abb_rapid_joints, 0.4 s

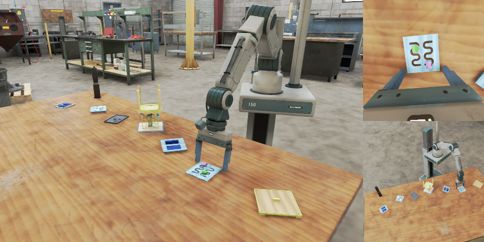R joints 11 56 -11 85 16 30 -5, 655 -197 774, 16 -7 -98, -41 -91 0, 100. Torso joints 505. Base. Camera 1465 -95 1231, -91 -23 -35, -24 97 0
MoveAbsJ [10.9,56.1,-10.9,84.8,15.7,30.3,-5.0], vmax, fine, tool0;
g_MoveTo 100.0;
Set_torso [505.0];
Set_base [0.0,0.0,0.0];

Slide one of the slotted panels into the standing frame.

MoveAbsJ [10.8,56.2,-11.0,84.8,15.7,30.3,-4.9], vmax, fine, tool0;
g_MoveTo 94.6;
